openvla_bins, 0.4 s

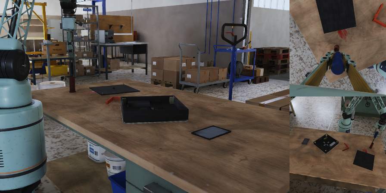R -509 -296 1989, 1 98 22, 13 21 -97, 31. Base. Camera 419, 0 -98 -22

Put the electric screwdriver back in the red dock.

123 127 132 128 128 128 30 128 128 128
